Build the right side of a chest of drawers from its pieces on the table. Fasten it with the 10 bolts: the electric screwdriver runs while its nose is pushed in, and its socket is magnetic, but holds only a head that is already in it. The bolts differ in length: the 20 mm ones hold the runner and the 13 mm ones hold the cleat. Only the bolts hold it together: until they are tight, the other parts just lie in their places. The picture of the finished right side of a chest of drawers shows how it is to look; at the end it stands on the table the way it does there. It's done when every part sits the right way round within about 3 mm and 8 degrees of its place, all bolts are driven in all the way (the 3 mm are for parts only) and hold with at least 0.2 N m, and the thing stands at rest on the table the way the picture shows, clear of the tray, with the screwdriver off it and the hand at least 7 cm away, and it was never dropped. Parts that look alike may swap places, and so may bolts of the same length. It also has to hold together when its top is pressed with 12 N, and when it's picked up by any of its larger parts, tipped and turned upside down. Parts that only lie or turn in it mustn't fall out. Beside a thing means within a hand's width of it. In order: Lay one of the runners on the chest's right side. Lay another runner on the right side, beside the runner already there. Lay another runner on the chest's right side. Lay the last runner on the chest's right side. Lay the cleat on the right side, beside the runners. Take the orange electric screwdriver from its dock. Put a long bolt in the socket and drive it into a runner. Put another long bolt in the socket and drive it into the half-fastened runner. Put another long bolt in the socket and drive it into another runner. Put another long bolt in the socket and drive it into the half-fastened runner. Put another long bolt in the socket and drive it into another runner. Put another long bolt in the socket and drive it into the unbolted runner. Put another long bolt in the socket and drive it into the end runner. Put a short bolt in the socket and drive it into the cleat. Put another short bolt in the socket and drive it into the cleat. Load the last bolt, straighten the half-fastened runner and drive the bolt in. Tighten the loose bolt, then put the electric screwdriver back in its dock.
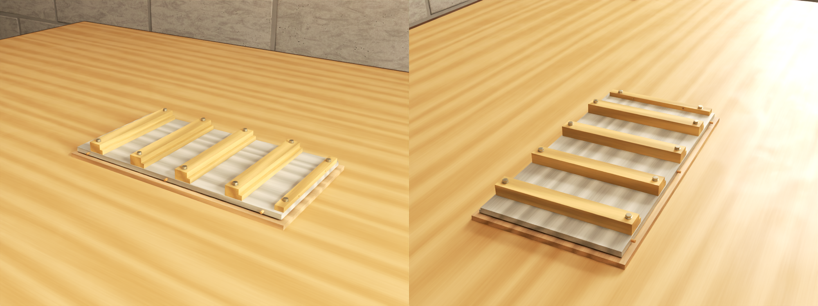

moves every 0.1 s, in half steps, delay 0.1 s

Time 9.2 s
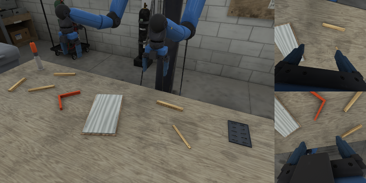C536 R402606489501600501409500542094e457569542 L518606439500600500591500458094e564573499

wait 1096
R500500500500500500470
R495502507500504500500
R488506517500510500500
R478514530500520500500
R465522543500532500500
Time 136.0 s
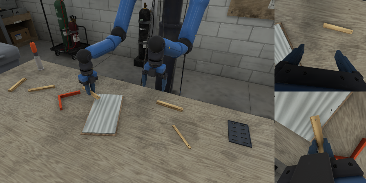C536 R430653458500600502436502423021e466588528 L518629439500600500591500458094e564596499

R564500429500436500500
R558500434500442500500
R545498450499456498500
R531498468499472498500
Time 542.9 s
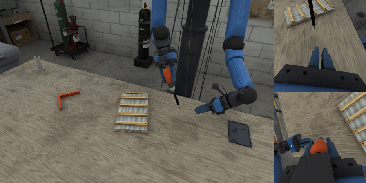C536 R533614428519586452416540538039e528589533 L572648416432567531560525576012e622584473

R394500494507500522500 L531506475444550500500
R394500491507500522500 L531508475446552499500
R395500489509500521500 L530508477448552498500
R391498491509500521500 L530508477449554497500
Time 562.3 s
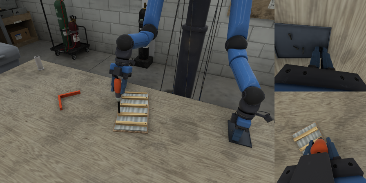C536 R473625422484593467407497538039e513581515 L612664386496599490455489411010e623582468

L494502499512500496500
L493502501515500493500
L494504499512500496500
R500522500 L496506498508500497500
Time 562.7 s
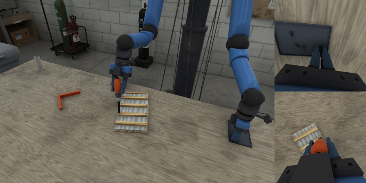C536 R473625422483593467407497538039e513581515 L611665387500600498455498411010e621579462

L499506498
L497504500
hold
hold
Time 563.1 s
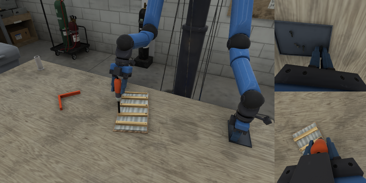C536 R473625422483593467407497538039e513581515 L610665387501600500455501411010e620577459

L498502497500500500490
R500524500
hold
hold
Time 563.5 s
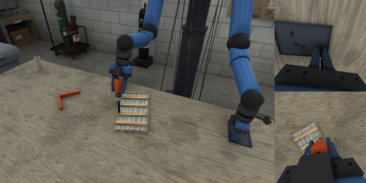C536 R473625422483593467407497538039e513581515 L610665387501600500455500411010e620577460

hold
L499504498
hold
hold
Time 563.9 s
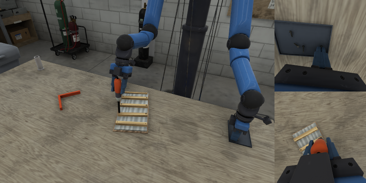C536 R473625422483593467407497538039e513581515 L610665387501600500455500411001e620577460

hold
hold
hold
hold
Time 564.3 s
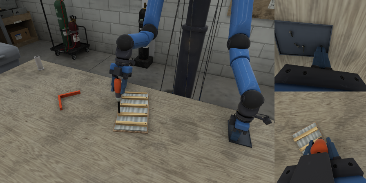C536 R473625422483593467407497538039e513581515 L610665387501600500455500411001e620577460

hold
hold
R500520500
R500518500
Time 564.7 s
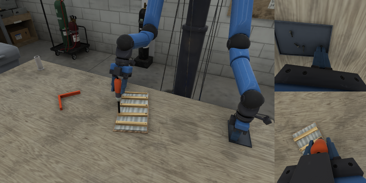C536 R473625423483593467407497537039e513581515 L610665387501600500455500411001e620577460

R500514500
R500510500
hold
hold
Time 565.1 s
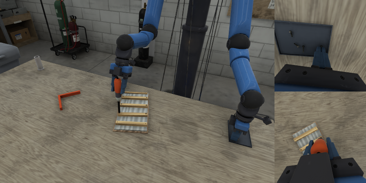C536 R473625422484593467407497538039e513581515 L610665387501600500455501411001e620577460

hold
R501508502
hold
hold
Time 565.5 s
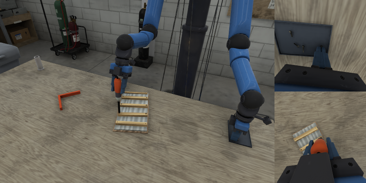C536 R473624423484593467407497538039e513581515 L610665387501600500455501411001e620577460

hold
hold
R500512500
hold
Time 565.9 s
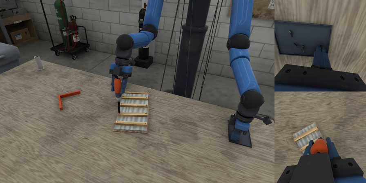C536 R473624423484593467407497538039e513581515 L610665387501600500455501411001e620577460

R500514500
R500516500
hold
hold
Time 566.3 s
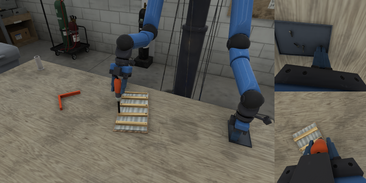C536 R473625423484593467407497538039e513581515 L610665387501600500455500411001e620577460

hold
hold
hold
hold
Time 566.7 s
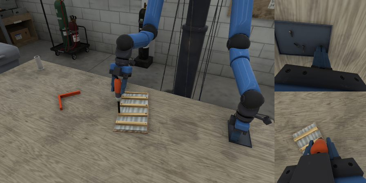C536 R472625422484593467407497538039e513581515 L610665387501600500455500411001e620577460

R500518500
hold
hold
hold
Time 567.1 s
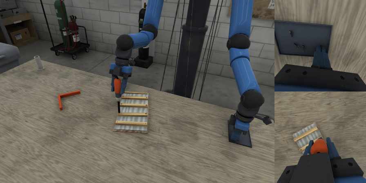C536 R473625422484593467407497538039e513581515 L610665387501600500455500411001e620577460

hold
hold
R500520500
hold
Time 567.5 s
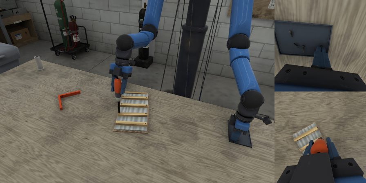C536 R473625422484593467407497538039e513581515 L610665387501600500455500411001e620577460

hold
hold
hold
hold
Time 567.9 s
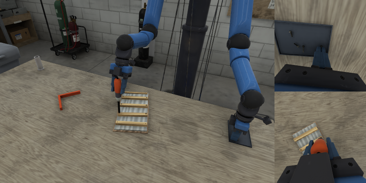C536 R473625422484593467407497538039e513581515 L610665387501600500455500411001e620577460

R500522500
R500522500
hold
hold
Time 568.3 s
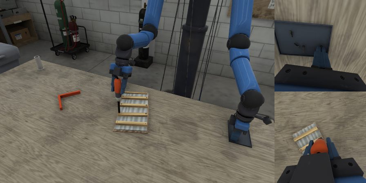C536 R473625422484593467407497538039e513581515 L610665387501600500455500411001e620577460

hold
hold
hold
R498524501
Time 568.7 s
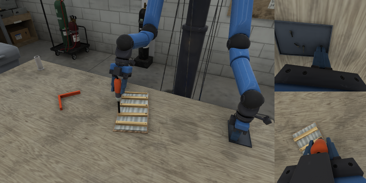C536 R473625422484593467407497538039e513581515 L610665387501600500455500411001e620577460

hold
R500524500
hold
hold
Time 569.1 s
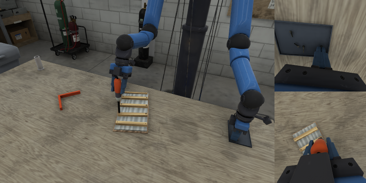C536 R473625423484593467407497538039e513581515 L610665387501600500455500411001e620577460

hold
R500526500
hold
hold
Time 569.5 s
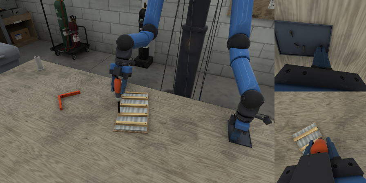C536 R473625423483593467407497538039e513581515 L610665387501600500455500411001e620577460

hold
hold
hold
hold
